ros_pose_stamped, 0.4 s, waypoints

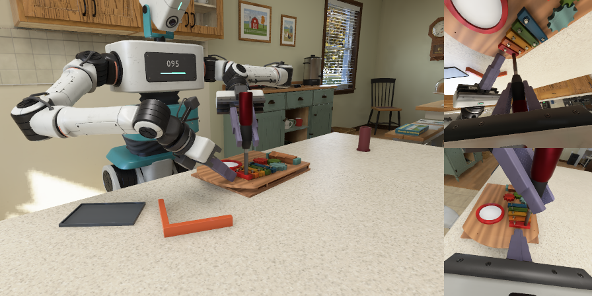R 526 -85 40, 2 77 -64, 100 -2 1, 0. L 559 -56 131, 66 -48 -58, 59 81 0, 29. Base. Camera 1026 -543 283, -73 63 -25, 66 75 -2
right_pose: {position: {x: 0.5259, y: -0.0855, z: 0.0404}, orientation: {x: -0.646, y: -0.634, z: -0.306, w: 0.296}}
right_gripper: {position: 0.0000}
left_pose: {position: {x: 0.5587, y: -0.0564, z: 0.1314}, orientation: {x: 0.276, y: 0.846, z: -0.139, w: 0.435}}
left_gripper: {position: 0.0294}
base: {forward: 0.0000, left: 0.0000, turn_left: 0.000}

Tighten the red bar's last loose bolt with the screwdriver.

right_pose: {position: {x: 0.5260, y: -0.0860, z: 0.0371}, orientation: {x: -0.647, y: -0.634, z: -0.303, w: 0.295}}
right_gripper: {position: 0.0042}
left_pose: {position: {x: 0.5560, y: -0.0558, z: 0.1471}, orientation: {x: 0.275, y: 0.846, z: -0.140, w: 0.434}}
left_gripper: {position: 0.0000}
